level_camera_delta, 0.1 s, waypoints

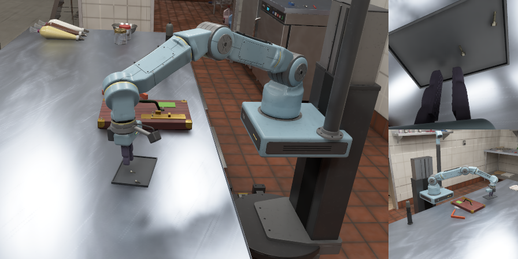R -145 554 952, 8 100 -2, -22 -1 -98, 15. Base. Camera 586, 3 43 90, 100 -7 0

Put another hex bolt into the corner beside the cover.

R514504472500474495500 B500500500
